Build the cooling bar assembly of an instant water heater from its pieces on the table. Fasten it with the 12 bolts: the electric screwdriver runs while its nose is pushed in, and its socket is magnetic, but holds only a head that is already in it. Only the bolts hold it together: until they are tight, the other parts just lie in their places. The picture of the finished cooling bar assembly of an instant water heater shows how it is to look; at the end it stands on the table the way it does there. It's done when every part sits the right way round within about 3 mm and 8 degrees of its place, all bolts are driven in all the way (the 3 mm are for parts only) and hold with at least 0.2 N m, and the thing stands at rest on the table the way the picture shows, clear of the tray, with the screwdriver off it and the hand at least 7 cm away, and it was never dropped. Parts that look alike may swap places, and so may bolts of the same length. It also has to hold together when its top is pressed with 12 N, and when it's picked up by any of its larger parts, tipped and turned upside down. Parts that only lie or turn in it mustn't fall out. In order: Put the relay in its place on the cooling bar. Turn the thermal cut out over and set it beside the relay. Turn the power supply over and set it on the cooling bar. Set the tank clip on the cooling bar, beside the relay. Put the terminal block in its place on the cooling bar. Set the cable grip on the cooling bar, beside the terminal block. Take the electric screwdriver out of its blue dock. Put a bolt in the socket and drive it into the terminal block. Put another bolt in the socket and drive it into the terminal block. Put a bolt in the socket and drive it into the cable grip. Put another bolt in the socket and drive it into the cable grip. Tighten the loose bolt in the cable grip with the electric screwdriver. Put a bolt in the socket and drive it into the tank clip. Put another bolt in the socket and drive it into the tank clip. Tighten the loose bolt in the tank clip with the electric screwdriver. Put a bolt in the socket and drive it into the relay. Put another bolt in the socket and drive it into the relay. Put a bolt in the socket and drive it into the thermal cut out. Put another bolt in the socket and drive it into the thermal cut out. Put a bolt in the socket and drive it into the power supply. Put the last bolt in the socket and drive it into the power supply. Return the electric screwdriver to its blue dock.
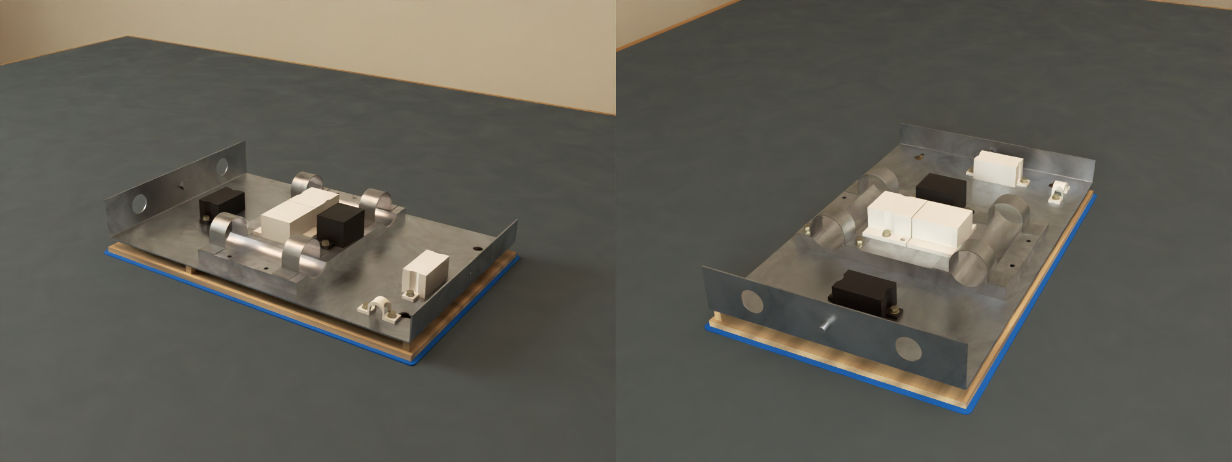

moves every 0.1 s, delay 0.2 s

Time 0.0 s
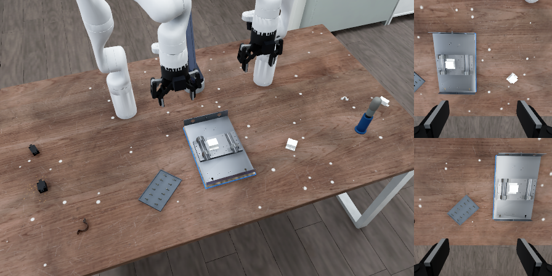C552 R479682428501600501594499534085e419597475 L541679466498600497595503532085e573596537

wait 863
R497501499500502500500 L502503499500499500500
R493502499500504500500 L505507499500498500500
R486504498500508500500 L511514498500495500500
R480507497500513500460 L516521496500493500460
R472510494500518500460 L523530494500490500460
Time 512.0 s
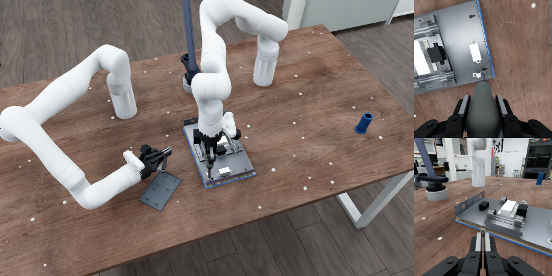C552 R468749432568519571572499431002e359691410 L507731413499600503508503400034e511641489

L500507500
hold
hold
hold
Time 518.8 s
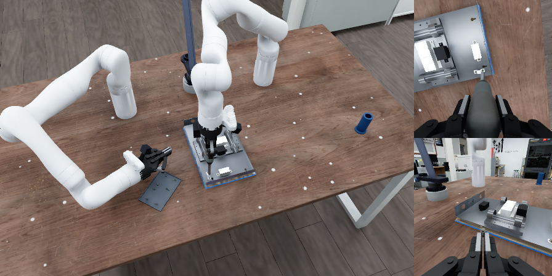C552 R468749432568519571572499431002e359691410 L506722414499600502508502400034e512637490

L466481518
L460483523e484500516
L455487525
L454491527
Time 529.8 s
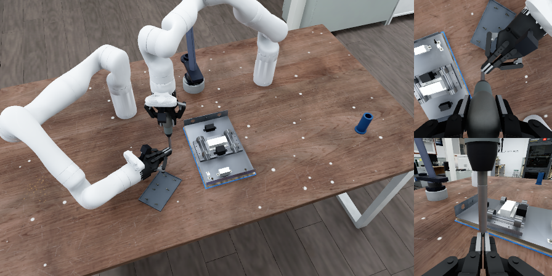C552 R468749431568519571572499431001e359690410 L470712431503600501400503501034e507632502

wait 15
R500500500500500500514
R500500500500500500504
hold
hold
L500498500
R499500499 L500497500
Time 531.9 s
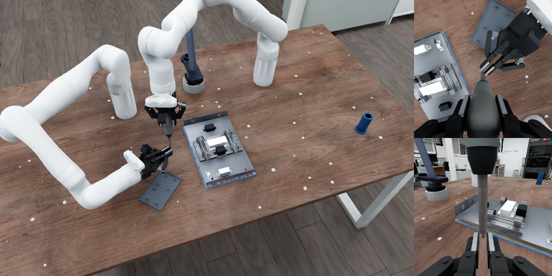C552 R468749431568519571572499431010e359690410 L470712431503600502400503502034e507632502

R498500499 L500496500
R496500497 L500494500
R495499494 L501492500
R493498491500500502500 L506491503
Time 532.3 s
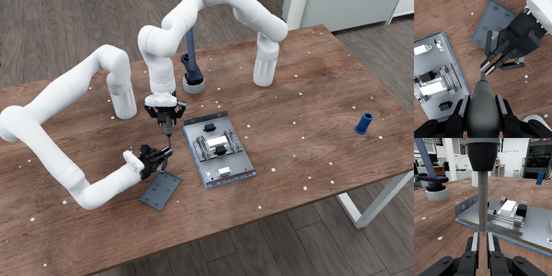C552 R468749431568519571573499431010e359690410 L470712431503600501400503502034e507632502

R492497490500500504500 L512491506
R492499489500501509500 L521492511
R492501489500502515503 L530495516
R494503489499503521503 L539499520
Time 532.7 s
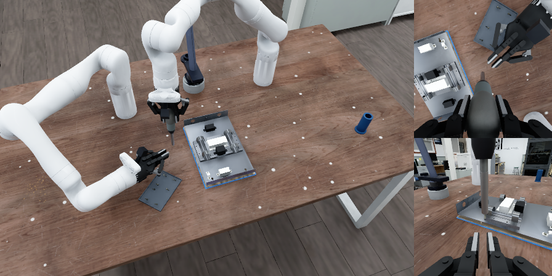C552 R465748427567522571572502431010e359688410 L474708432503600501400503502034e509629504

R495504489498504526503 L546502523
R496505489498506530496 L549503526e525471528
R496505489497507533500 L550504527
R497506490496509533500 L550507526
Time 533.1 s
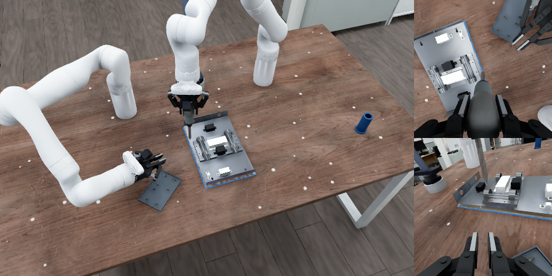C552 R463751422558547566561527426006e369665410 L494709442503600501400503502034e520614517

R497506490495510531500 L549509525
R496507489494511530500e551451513 L547511524
R497506490493512529500e560452516 L544511523
R497505491493513528500e569454521 L539511520
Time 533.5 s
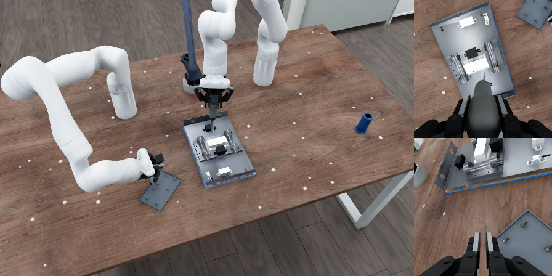C552 R462755418542571557537545418007e383648413 L512713452503600501400503502034e530607524

R496506491492513527500e574460525 L532509516
R497505490490513527500e575467528 L525508513
R497505490489514526500e574475531 L517505509
R497505490488514524500e573482532 L512503506
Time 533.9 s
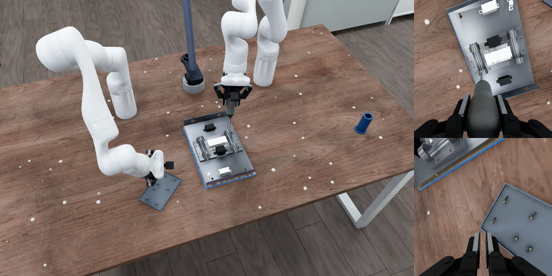C552 R460759413519588544502544410007e410630420 L527717460503600501400503502034e540601530

R496505492488514523500e571490533 L506501503
R497505492487513522500e570497533
R497505492487512520500e561502531
R498505494489511517500
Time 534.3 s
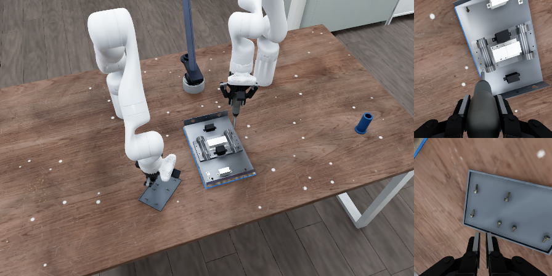C552 R458762408495596528469525408007e440623432 L532719462503600501400503502034e543600531

R498505496491508513500
R499503497493505509500
R499502499496503506500
hold
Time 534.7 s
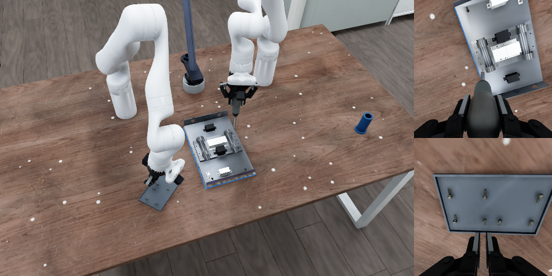C552 R457763405477596515453503412007e460624442 L532719462503600501400503502034e543600531

R500501500
hold
hold
hold
hold
